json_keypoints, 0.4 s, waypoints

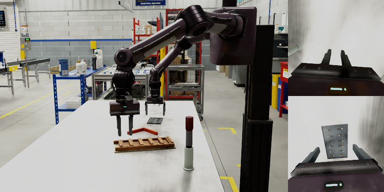R 449 -460 816, 1 0 -100, -100 8 -1, 110. L 520 482 976, 0 0 -100, 97 26 0, 31. Base. Camera 348 1609 1336, 8 -98 -19, -100 -8 -1
{"right": {"points": [448.6, -459.9, 935.7, 514.0, -465.2, 816.0, 384.4, -454.7, 815.3]}, "left": {"points": [520.2, 482.2, 1096.3, 544.8, 489.0, 976.3, 495.4, 475.7, 976.3]}, "base": [0.0, 0.0, 0.000]}

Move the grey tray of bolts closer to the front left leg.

{"right": {"points": [449.3, -459.8, 894.8, 514.2, -464.7, 774.8, 384.7, -454.1, 774.7]}, "left": {"points": [520.5, 482.1, 1096.2, 545.0, 489.0, 976.2, 495.7, 475.6, 976.2]}}
